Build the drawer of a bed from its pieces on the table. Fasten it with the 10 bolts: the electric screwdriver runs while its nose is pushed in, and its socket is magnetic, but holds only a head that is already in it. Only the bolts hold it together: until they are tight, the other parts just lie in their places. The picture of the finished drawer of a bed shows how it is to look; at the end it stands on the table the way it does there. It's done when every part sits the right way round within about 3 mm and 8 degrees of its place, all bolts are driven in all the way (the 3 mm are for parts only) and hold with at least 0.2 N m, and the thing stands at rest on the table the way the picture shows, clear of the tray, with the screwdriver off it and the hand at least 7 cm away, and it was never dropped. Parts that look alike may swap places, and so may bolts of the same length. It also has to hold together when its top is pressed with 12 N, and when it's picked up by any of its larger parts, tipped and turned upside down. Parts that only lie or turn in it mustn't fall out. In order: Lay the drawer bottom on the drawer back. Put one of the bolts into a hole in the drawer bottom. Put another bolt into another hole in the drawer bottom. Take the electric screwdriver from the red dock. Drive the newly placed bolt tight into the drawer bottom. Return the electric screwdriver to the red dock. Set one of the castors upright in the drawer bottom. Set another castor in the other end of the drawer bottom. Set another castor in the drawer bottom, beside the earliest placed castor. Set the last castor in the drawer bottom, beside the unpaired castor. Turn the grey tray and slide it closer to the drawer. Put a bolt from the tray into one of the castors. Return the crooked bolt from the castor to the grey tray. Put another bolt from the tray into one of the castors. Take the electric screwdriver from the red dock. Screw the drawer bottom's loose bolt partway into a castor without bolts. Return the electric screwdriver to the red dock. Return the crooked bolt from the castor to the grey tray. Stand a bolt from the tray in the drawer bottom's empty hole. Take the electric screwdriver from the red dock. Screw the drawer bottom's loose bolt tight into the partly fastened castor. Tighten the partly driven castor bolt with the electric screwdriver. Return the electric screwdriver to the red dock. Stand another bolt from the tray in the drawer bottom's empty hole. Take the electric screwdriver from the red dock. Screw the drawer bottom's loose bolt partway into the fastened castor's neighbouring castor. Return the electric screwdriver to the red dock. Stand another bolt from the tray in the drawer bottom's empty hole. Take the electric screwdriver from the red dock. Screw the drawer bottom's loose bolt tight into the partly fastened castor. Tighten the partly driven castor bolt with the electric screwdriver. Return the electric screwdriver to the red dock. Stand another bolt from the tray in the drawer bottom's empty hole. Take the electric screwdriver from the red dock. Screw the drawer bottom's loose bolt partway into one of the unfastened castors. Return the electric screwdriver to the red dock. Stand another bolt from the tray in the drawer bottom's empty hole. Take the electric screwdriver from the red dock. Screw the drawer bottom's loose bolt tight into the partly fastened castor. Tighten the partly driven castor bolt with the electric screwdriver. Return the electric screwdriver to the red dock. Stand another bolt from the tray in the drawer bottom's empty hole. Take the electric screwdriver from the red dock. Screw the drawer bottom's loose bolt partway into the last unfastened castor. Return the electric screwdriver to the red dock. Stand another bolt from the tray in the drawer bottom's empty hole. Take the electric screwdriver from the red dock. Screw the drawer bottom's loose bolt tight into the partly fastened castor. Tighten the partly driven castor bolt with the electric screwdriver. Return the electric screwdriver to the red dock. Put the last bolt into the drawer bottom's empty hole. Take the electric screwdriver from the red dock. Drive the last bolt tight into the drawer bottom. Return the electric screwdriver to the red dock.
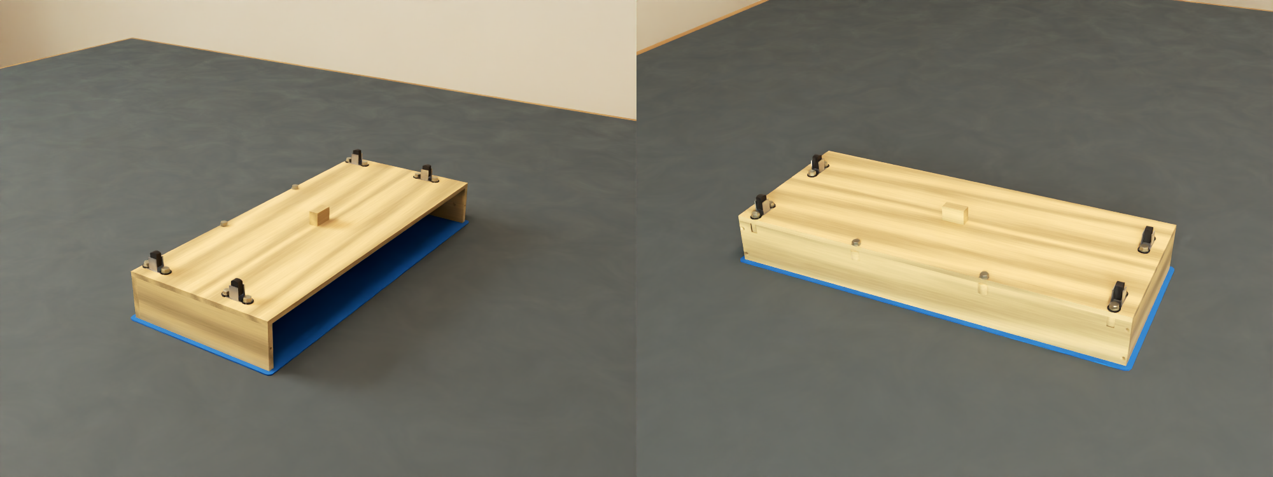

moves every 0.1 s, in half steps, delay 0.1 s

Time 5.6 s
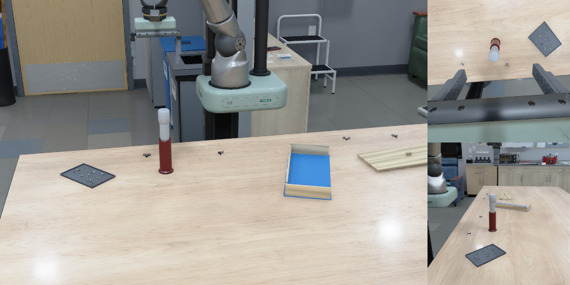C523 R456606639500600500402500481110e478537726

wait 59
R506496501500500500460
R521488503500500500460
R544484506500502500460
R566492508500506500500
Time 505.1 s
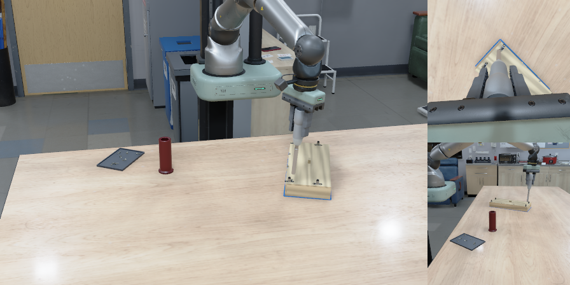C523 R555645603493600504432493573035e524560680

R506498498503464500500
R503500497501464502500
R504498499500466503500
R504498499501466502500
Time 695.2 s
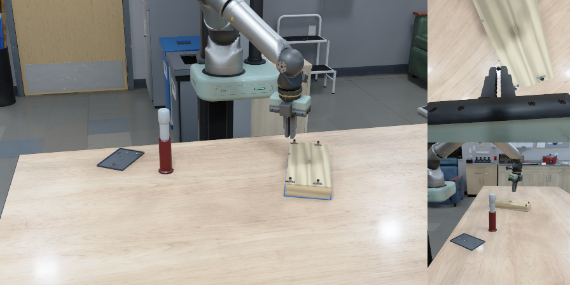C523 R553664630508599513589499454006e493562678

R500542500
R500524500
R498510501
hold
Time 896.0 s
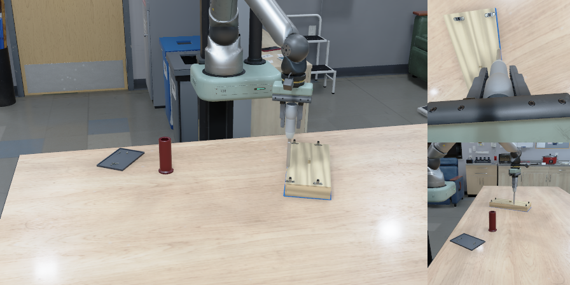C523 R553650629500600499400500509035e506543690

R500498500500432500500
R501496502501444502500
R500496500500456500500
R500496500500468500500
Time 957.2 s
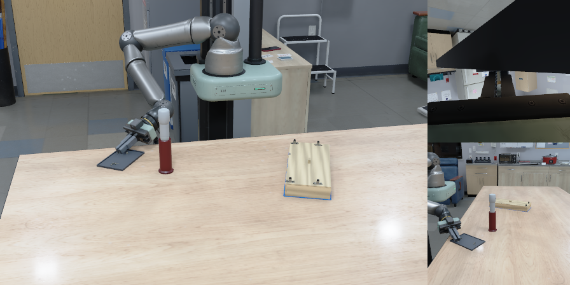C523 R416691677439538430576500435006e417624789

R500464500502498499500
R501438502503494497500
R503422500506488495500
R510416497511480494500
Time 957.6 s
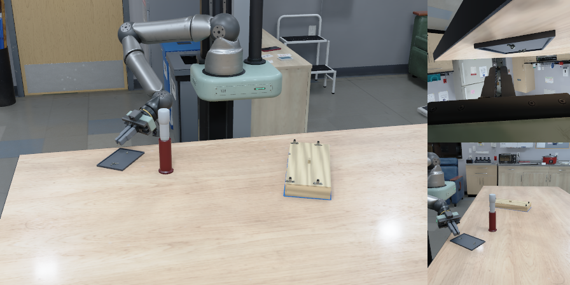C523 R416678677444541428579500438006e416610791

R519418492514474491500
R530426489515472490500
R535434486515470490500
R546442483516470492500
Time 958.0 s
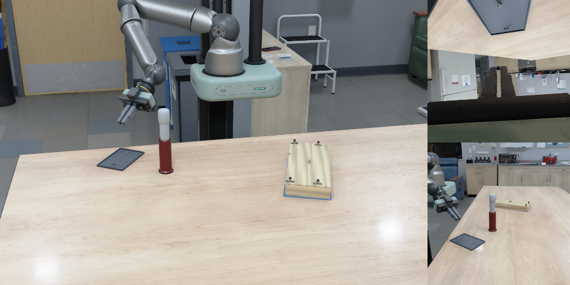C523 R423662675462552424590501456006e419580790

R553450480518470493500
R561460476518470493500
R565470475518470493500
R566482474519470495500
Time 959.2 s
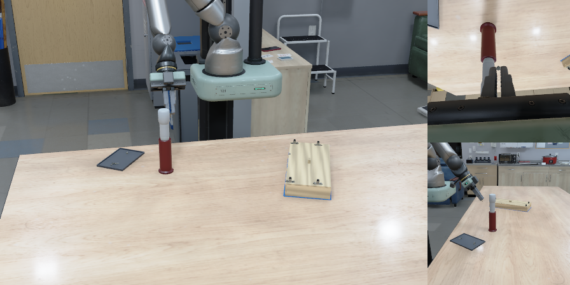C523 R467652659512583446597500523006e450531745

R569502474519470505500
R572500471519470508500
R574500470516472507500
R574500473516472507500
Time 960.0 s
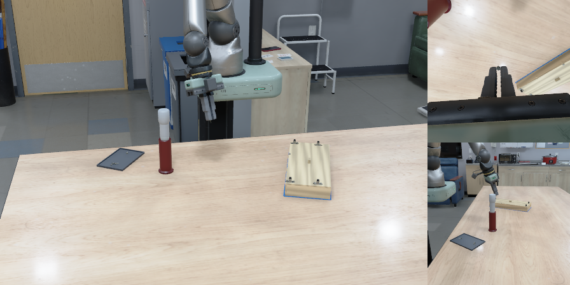C523 R499652647519596477577500563006e486524717

R575500475513470513500
R575500475511470514500
R572500474511472514500
R572500474513472515500
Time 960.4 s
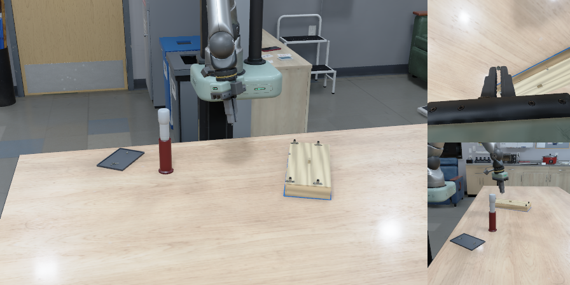C523 R515652642512599490561500579006e500527708

R575500472511470517500e550522464
R575502472510470515500
R574508473508472516500
R575514475506472516500
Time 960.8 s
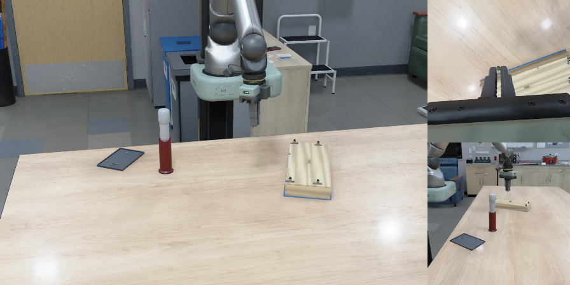C523 R532653636501600500542500591006e512533700

R576520476506470516500
R572532477506472516500
R569548477504476515500
R550558482503484510500
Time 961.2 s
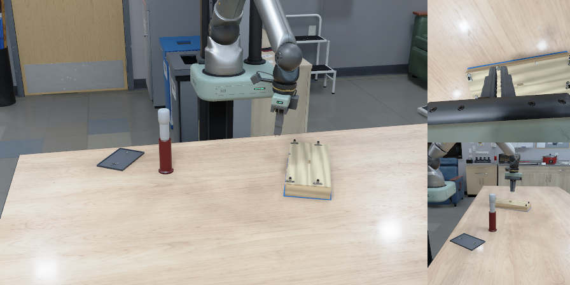C523 R548660631488599503522500598006e526543692

R530558489501490504500
R515550496
R507538502498498501500
R500520503e499512493
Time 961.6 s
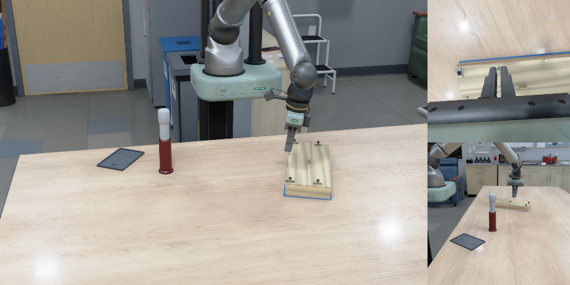C523 R552671630485599503517500598006e531551688

hold
hold
hold
hold
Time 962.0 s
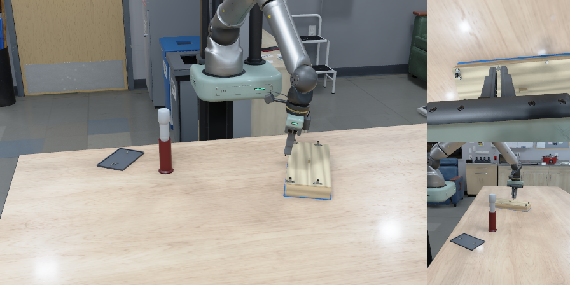C523 R552672630485599503517500598006e530552687

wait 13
R503506500
R507518499
R510528497
R510530497
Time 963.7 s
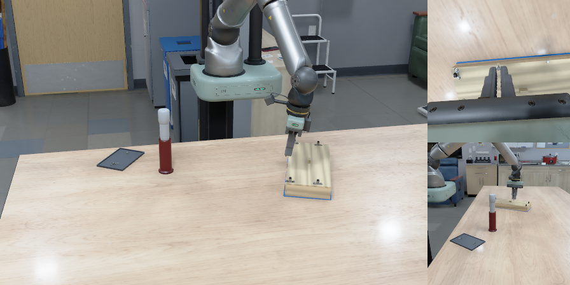C523 R553674630485599503517500598006e532554686

R507528499
R504522499
R500518500
R500512500
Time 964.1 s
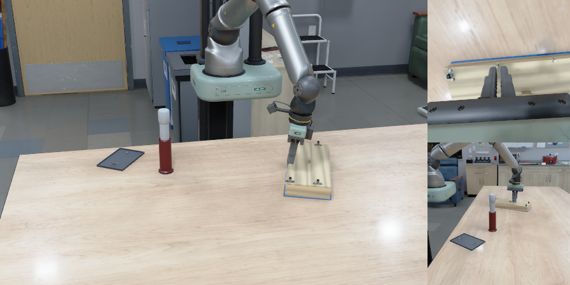C523 R555680629485599503517500598006e533558684

R500508500
R500508500
R500508500
R500506500
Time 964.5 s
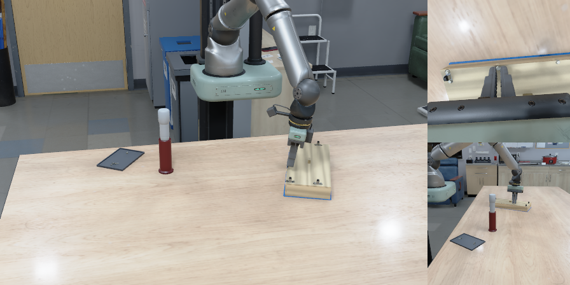C523 R555682629485599502517500598006e534559684

hold
hold
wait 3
R500502500
R498504501
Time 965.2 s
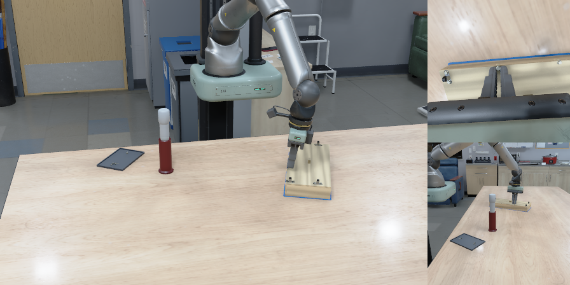C523 R555683629485599503517500598006e534559683

R498506501
hold
R498502501
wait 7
R500500500502500499514
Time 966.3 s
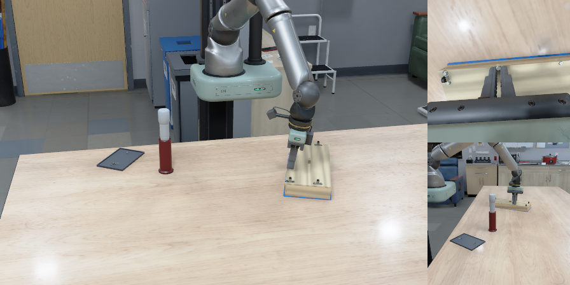C523 R555683629486599502517500598006e534559683

R500500500502500499505
R500500500
hold
hold
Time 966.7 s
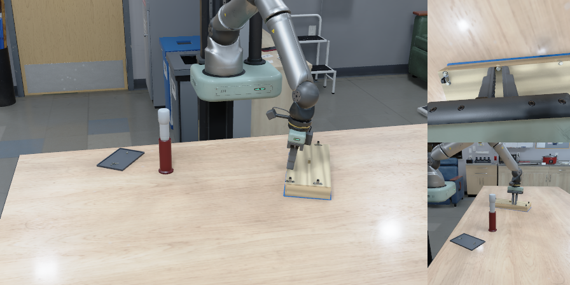C523 R555684629486599503517499598011e533560683

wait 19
R500498500
R498482501
R493462504500500500540
R471450506500496500540
R447446508500492500540
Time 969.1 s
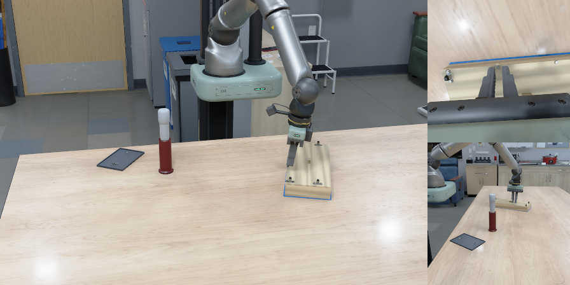C523 R553678630486599503517500599035e531554686

R425448510500488497500
R416454512499484496500e433450522
R412460513499482496500
R411460514502482496500
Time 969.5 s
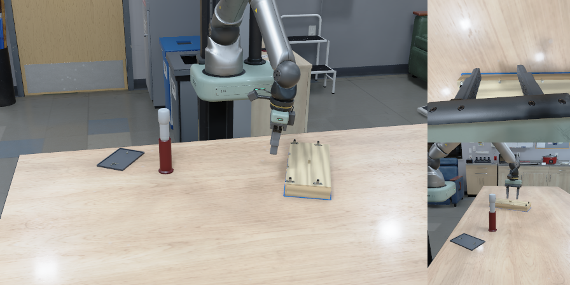C523 R537667632488599501507500600060e518543691

R412460516502482496500
R412462516500482497500
R412462516499482496500
R409462515501482494500
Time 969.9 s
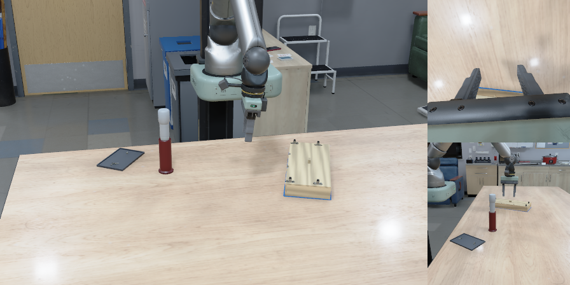C523 R517658635491600499492500600060e504535699

R407464517502482496500e436476535
R410464517502482496500
R412464516502482496500
R412462516502482496500
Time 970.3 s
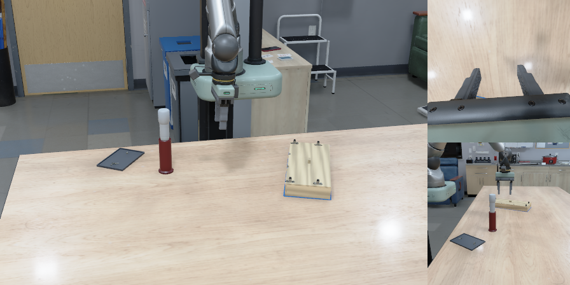C523 R497650639495600499478500598060e491530707

R411460514502482496500
R411460514502482496500
R413462514500484497500
R415466516500484497500e459496532
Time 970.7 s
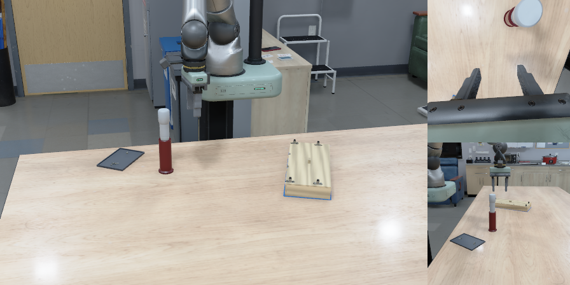C523 R477641642498600499465500594060e482527714

R425472515502488496500
R435480512502492499500
R458496509
R474508506
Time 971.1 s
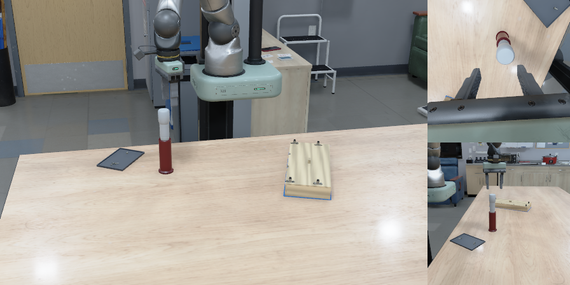C523 R461636645500600500457500590060e476527718

R487510503
hold
R501502502
hold
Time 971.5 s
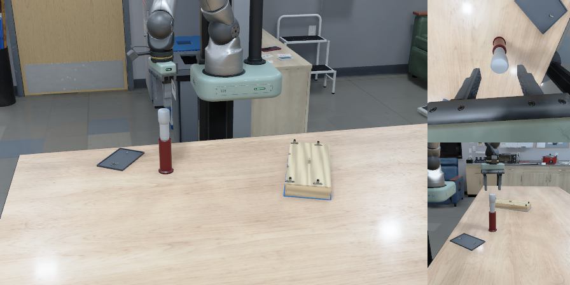C523 R459637645499600500457500590060e475527718

R500500500
hold
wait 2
R500504500500500500496
R500520500
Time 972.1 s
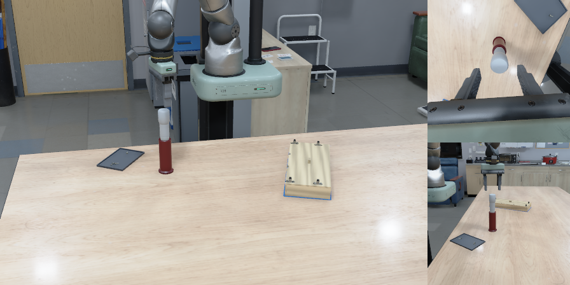C523 R459638645499600500457500590060e475527718

R498542501
R497560500
R497568500
R500566500
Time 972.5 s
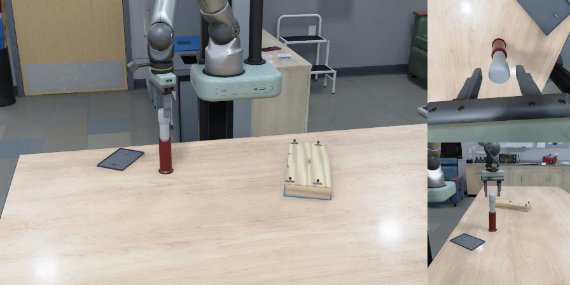C523 R459650645499600500457500590056e472532713

R501560502
R500546503
R500532500
R500516500e488510495
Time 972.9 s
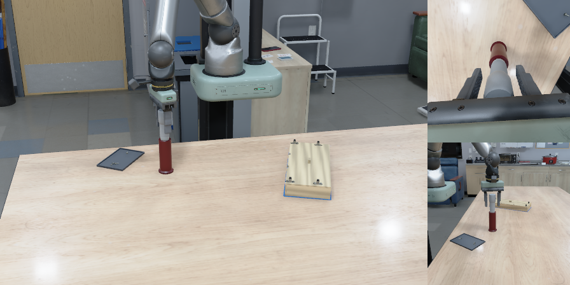C523 R459660646500600500457500590056e471536708

hold
hold
R500500500500500500460
R500500500500500500460
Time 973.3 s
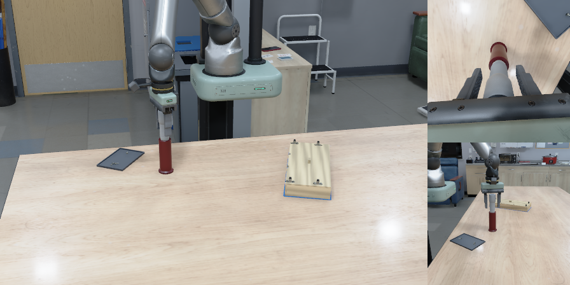C523 R459661646499600500457500590054e469537708

R500500500500500500460
R500500500500500500490
R500500500500500500490
R500500500500500500490
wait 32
R500496500
R500478500
R497454500
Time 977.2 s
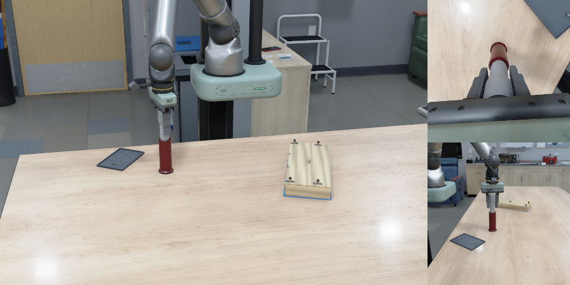C523 R459660646499600500457500590035e470536709

R497430500
R500416497
R502408496
R505408496
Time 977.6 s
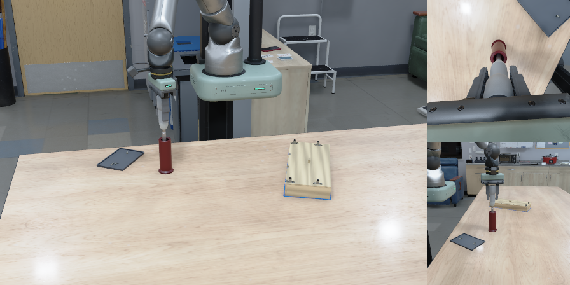C523 R459644645499600500457500590035e474529716

R526418494500504500500
R555436491500508500500
R577468486500514500500
R590494483502520499500e529496491
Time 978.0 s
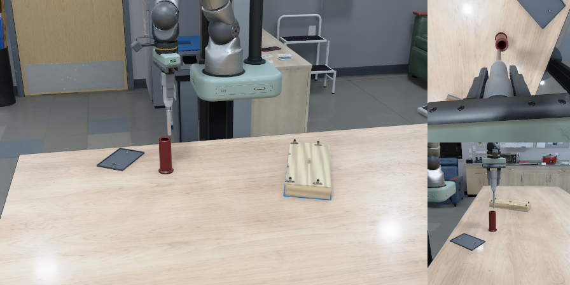C523 R467629644499600499461500592035e482523720

R597508485502522499500
R601512487500524500500
R601516484500524500500
R596518481500524500500
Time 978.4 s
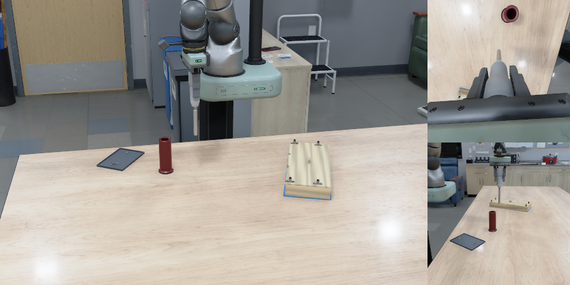C523 R488631641499600500478500598035e490524716

R596518481500524500500
R595516484499524498500
R595516484499524498500e534512475
R597514482500524500500
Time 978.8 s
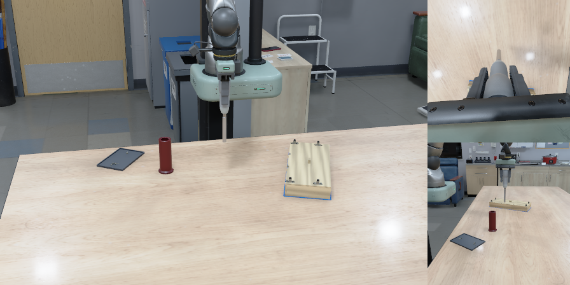C523 R510635637500600500497500600035e498526710

R598516481500524500500
R598518484498522501500
R594520485498522501500
R591520485499522498500e541524468
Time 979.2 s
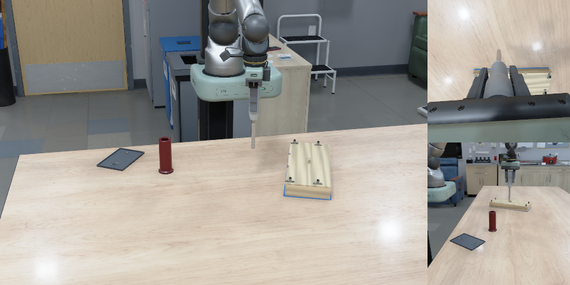C523 R529639634499600500512500599035e506529705

R579524486499518498500
R564524489500510500500
R543524493500504500500
R525522495
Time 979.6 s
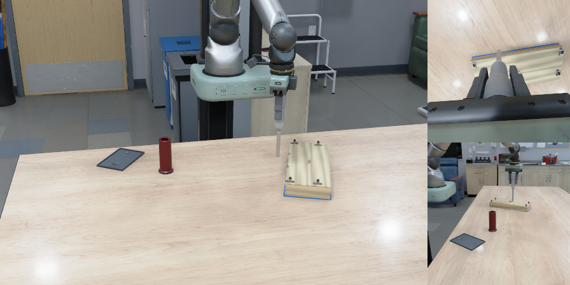C523 R548645630499600500525500597035e516536698

R509512498
hold
hold
hold
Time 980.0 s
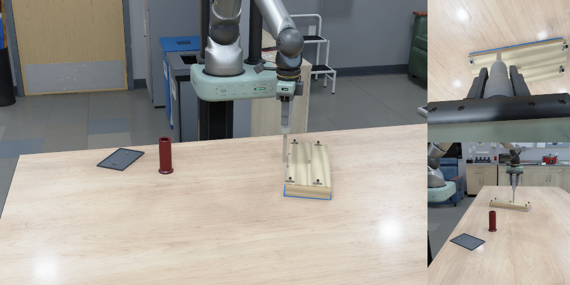C523 R549647630499600500526500597035e517537697

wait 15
R503500500
R509504498
R515508496
R515510496
R509508498
